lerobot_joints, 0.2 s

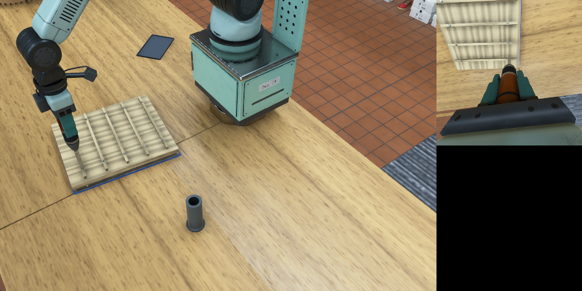R joints -4 43 -2 92 2 45 1, 531 -5 198, 0 0 -100, -1 100 0, 35. Camera 645 818 912, -39 -57 -73, -82 57 -1
{"j1.pos": -4.4, "j2.pos": 42.7, "j3.pos": -2.4, "j4.pos": 92.3, "j5.pos": 1.9, "j6.pos": 44.8, "j7.pos": 0.8, "grip.pos": 37}

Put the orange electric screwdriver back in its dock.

{"j1.pos": -4.4, "j2.pos": 42.8, "j3.pos": -2.4, "j4.pos": 92.7, "j5.pos": 1.9, "j6.pos": 44.1, "j7.pos": 0.8, "grip.pos": 0}
